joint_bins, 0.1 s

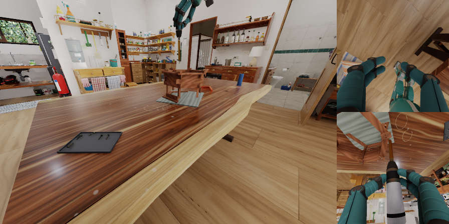R joints 104 97 -65 65 -70 79 73, 583 -538 381, 53 17 -83, -25 97 4, 20, tips 0 -20 145, 12 17 146, -12 18 146. L joints 55 104 -21 89 104 -104 133, 419 524 291, 0 0 -100, 55 -83 0, 33, tips 0 26 146, 12 -24 147, -12 -24 146. Torso joints 431. Base. Head -44 25. Camera 169 -64 239, 65 -63 -42, -70 -72 0

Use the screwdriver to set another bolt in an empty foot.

123 131 127 131 130 120 130 12 128 128 128 128 128 128 128 128 128 128 127 128 128 128 128 128 67 128 128 128 128 128 128 128 128 128 128 128 128 128 128 128
